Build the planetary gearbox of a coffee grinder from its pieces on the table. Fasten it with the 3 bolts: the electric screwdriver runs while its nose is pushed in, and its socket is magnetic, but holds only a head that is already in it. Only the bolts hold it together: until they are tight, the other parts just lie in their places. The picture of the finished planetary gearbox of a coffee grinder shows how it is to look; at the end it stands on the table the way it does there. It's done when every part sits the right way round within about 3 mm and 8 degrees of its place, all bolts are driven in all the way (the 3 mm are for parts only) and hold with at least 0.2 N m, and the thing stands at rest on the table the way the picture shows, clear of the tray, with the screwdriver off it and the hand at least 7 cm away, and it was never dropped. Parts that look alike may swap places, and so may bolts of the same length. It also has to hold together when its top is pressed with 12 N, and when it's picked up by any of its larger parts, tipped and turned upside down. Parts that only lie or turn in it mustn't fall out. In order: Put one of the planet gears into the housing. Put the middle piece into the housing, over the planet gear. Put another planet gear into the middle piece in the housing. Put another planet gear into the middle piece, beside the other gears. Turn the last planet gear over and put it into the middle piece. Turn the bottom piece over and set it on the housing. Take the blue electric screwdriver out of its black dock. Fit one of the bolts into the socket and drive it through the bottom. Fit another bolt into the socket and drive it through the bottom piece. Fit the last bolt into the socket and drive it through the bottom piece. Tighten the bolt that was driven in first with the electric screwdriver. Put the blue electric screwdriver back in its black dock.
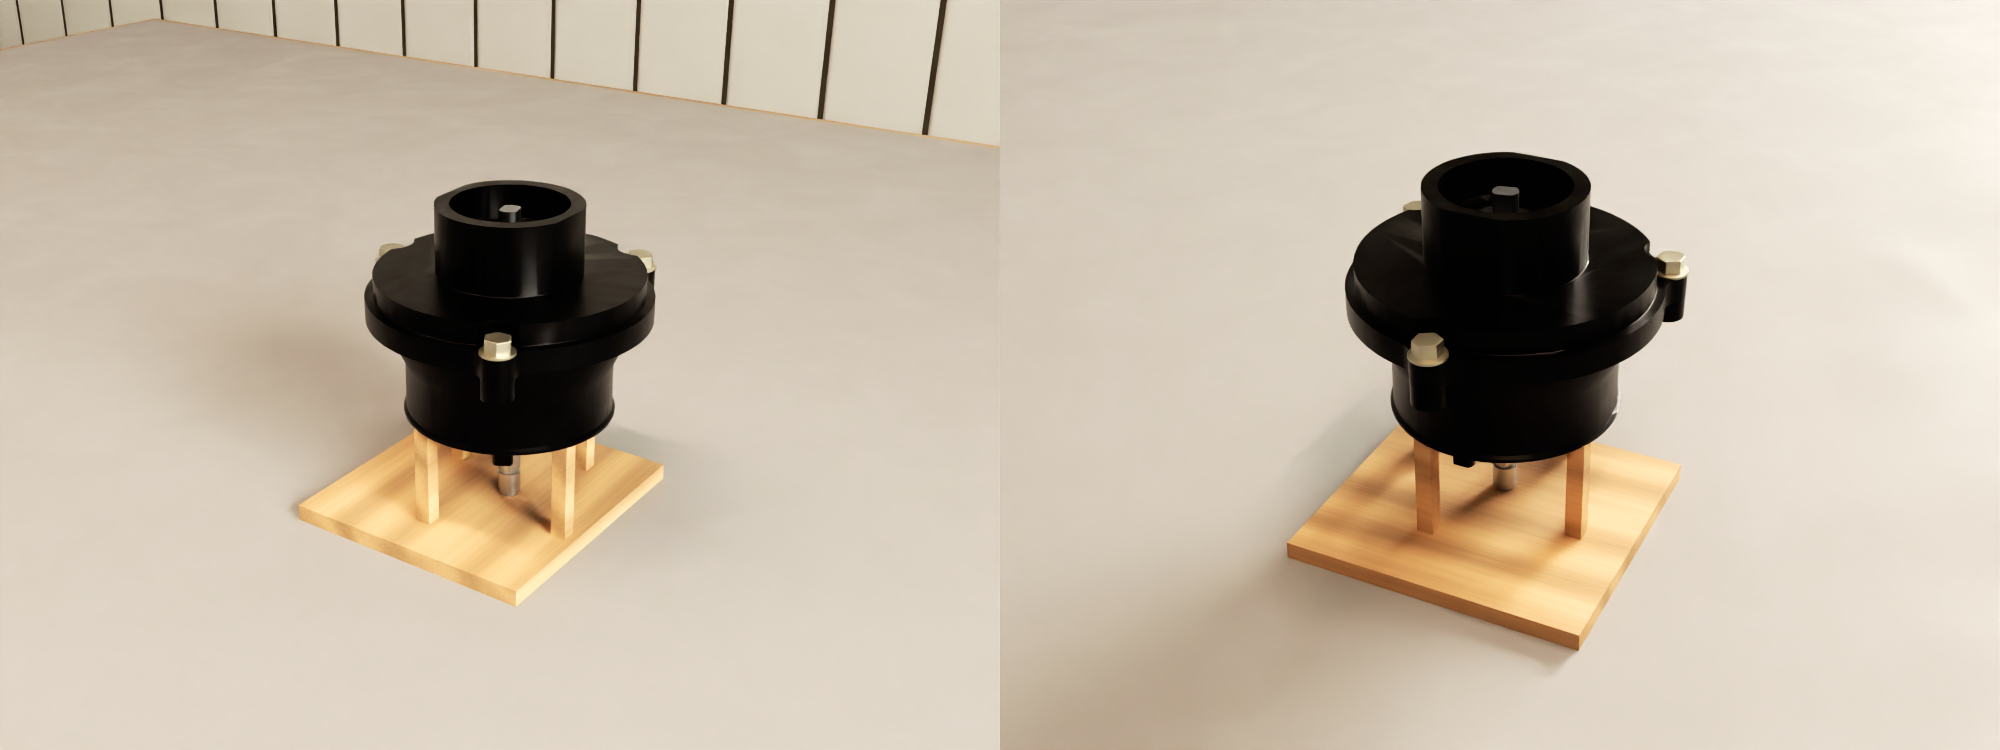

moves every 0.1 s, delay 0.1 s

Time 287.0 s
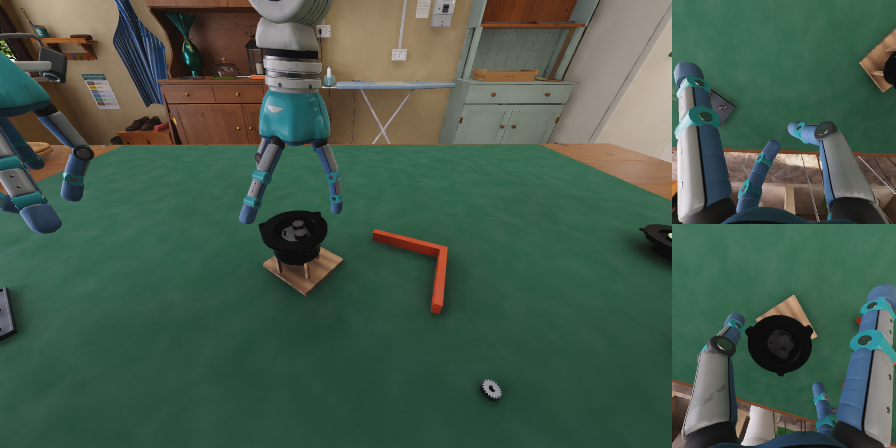C535 R487541324493600500590506457118t500434626i596500608m500565626r404500608e554463299 L428530301500600500567500574017t500515623i595500610m500485623r404500608e368479261 E497535

Rm500503499
hold
Rt500501500
hold
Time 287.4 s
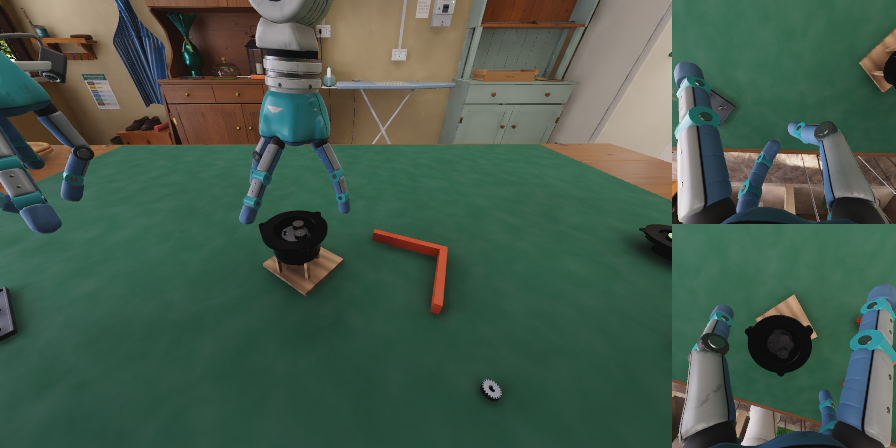C535 R487541324493600500590506457126t500426623i596500608m500573623r404500608e554463299 L428530301500600500567500574017t500515623i595500610m500485623r404500608e368479261 E497535

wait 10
Rt500503500m500497500 L501497499
R504500495t500505501m500493502r500500501 L504494500500498497500
R509502491500499500500t500509503i497500503m500486504r503500503 L508489501500496492500
R517504486500497500500t500514503i494500505m500479504r505500504 L514481502500493485500
R523506480500496499500t500510502i493500505m500485503r505500504e520491502 L520474503500490480500
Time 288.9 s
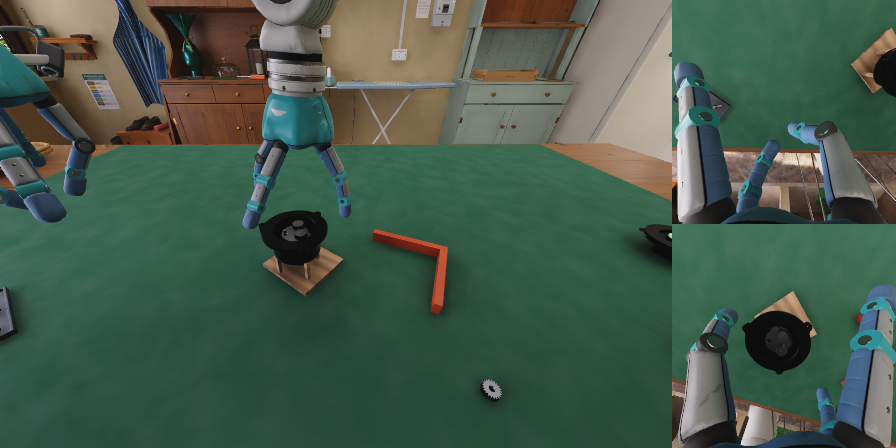C535 R488541322493600500590506457121t500432624i596500609m500567625r404500609e556463299 L430528301506600500565497576017t500515623i595500610m500485623r404500608e368478260 E497535

R526507477500495499500t500509501i494500505m500486501r505500504 L524470504498488476500
R527508475500495499500t500504500i495500504m500495500r505500504 L526468505497487473500
R530510474500495499500t500506499i494500504m500492499r505500504 L527465506496487472500
R533509473500494498500m500496498r506500504 L527463507495488472500
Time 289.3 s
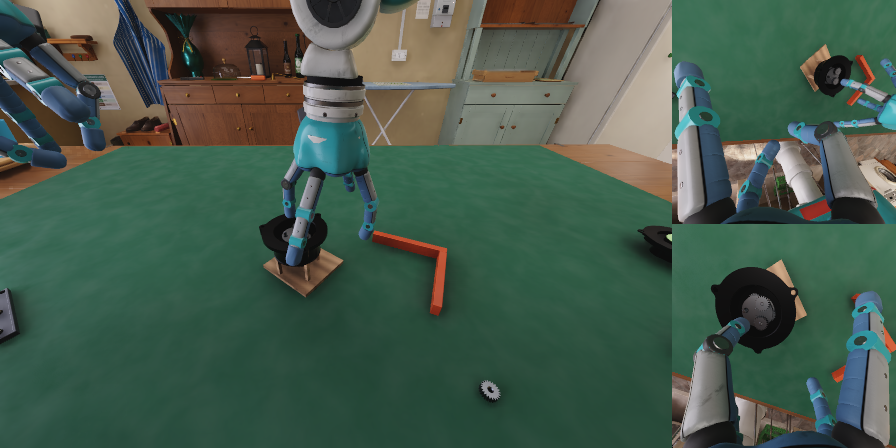C536 R499545312494600500593505464092t500444626i590500614m500550628r409500613e567460299 L441518301535594501548481585017t500515623i595500610m500485623r404500608e367479253 E497535

R532508471500494498500t500508498m500491497r506500504 L528464506493489471500
R530508471500494499500t500507498i495500503m500494497r506500504 L529465506492490471500
R529509471500494499500t500516496i495500503m500483494r506500503 L529466506491491472500
R530510470500495499500i494500503m500489496e516497497 L528466505490492472500
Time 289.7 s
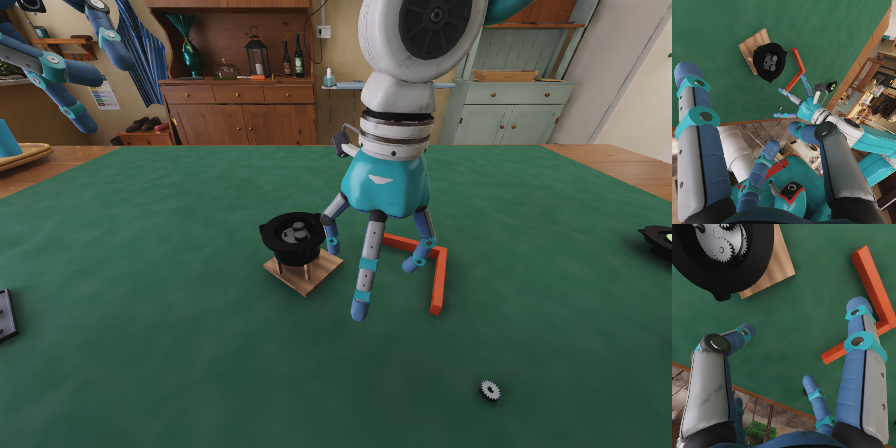C536 R515550298497600500596503474074t500453625i583500618m500540625r417500618e578458298 L456500304575566504518474595017t500515623i595500610m500485623r404500608e368484252 E497535

R532509470500495498500t500515497i497500501m500485496r502500501 L527467504490494472500
R534508471500494498500t500511496i498500501m500490496r503500501 L527469503490495472500
R534509470500494499500i498500501m500492497r503500501 L528469504489496473500
R533513469500494499500i497500501m500496497 L527472504489497475500
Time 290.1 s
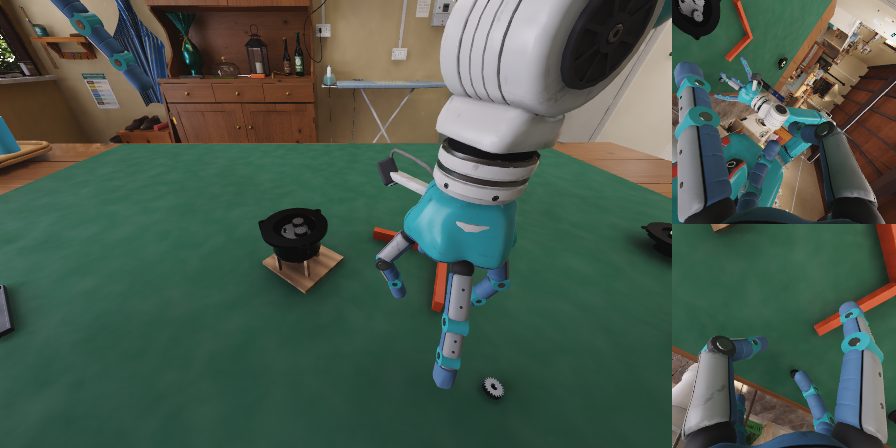C535 R527554287499600500598501481041t500470621i578500621m500525620r421500620e584455298 L467484309595530504501485599017t500515623i595500610m500485623r404500608e370493258 E497535

R528514474500494498500t500505496i498500501m500490488r502500501 L520479503492498481500
R521514479499496498500t500511490i499500500m500488484 L512486502495499487500
R512511487500498499500t500511487m500491488 L506492500
R505507494500499500500m500498496 L502496499499500498500
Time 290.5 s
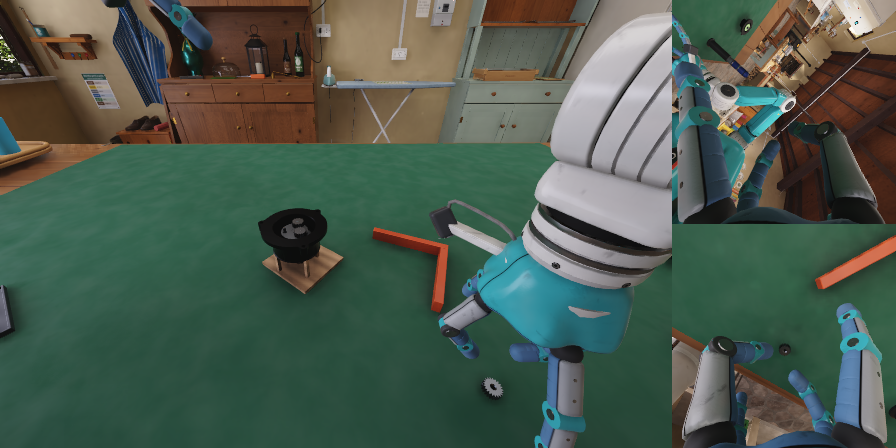C535 R540560276500600500599500489023t500478615i576500622m500514609r424500622e591461297 L476474311600502505495499600017t500515623i595500610m500485623r404500608e376502262 E497535

R501503497t500502496m500502501
R500500499t500499501
Rt500495505i517500490m500509506r484500491
Rt500494505
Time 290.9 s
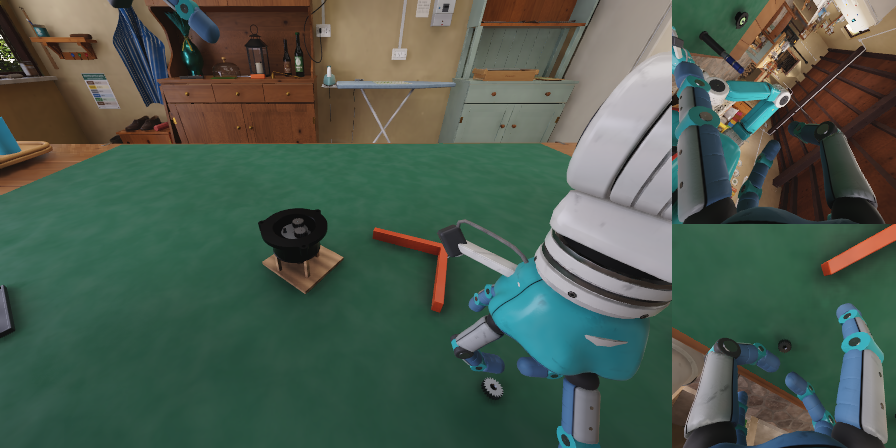C535 R541563274500600500599500490014t500485606i575500622m500512605r425500622e592464297 L477474311600500505495500600017t500515623i595500610m500485623r404500608e377503262 E497535

Rm500507505r486500491
Ri509500493r493500494
Ri506500495
hold
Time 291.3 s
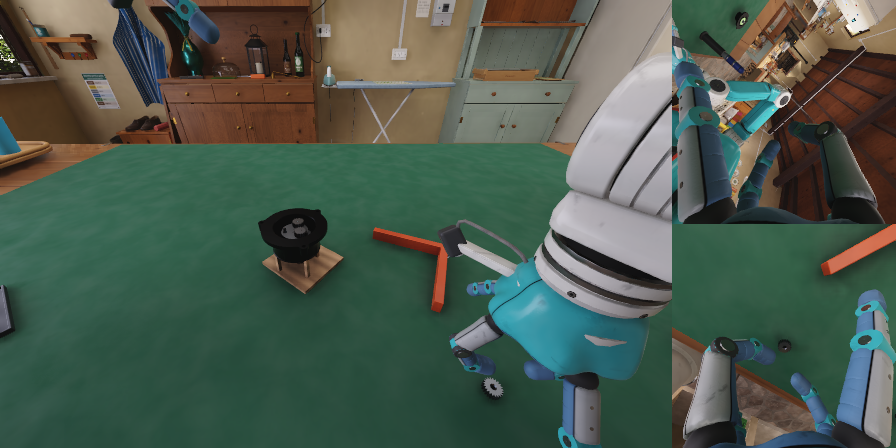C535 R541563274500600500599500490028t500479611i592500612m500520611r410500614e592464297 L477474311600500505495500600017t500515623i595500610m500485623r404500608e377503262 E497535

Rr496500497
hold
hold
Rr497500497
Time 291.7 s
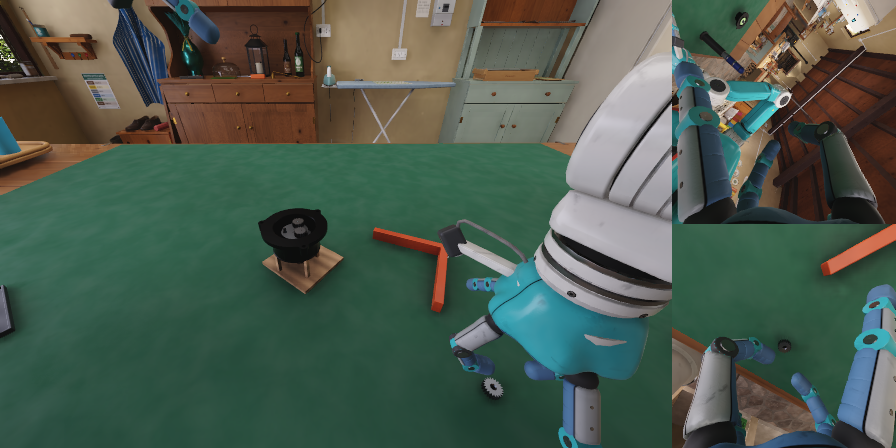C535 R541563275500600500599500490028t500479611i596500609m500521611r408500613e592464297 L477474311600500505495500600017t500515623i595500610m500485623r404500608e377503262 E497535

Rr497500497
Rr497500497
hold
Rr497500497
R500502500r497500497
R501507500e497505501
R501514500
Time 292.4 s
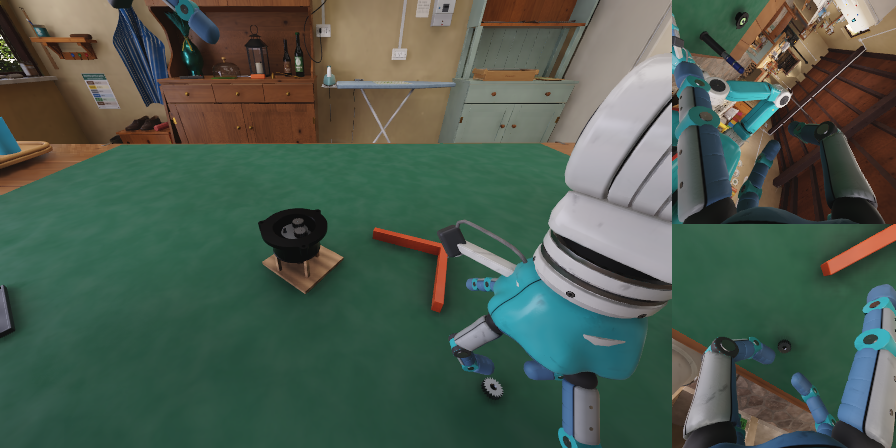C535 R541563275500600500599500490028t500479611i596500609m500521611r408500612e592464297 L477474311600500505495500600017t500515623i595500610m500485623r404500608e377503262 E497535

R500519500r495500495
R500519499
R499515499
R499509499r497500497
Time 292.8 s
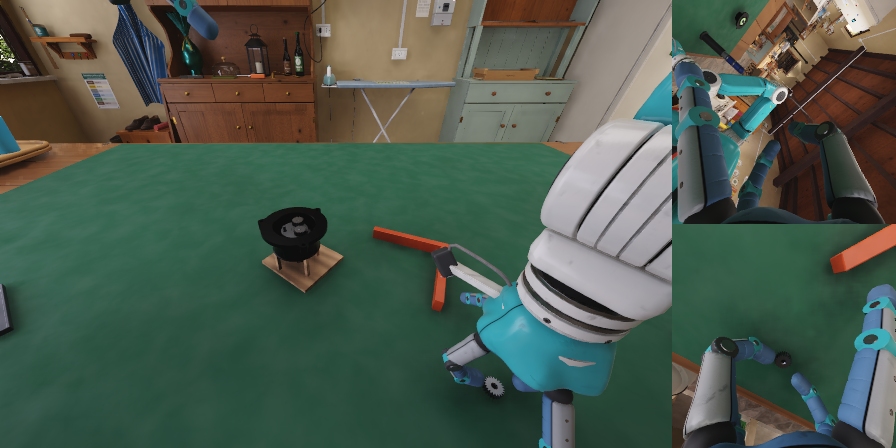C535 R541571275501600500599499490028t500479611i596500609m500521611r407500611e591470298 L477473311600500505495500600017t500515623i595500610m500485623r404500608e377503262 E497535

R500504499r497500497
R500501499
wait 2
R501501499t500500501
hold
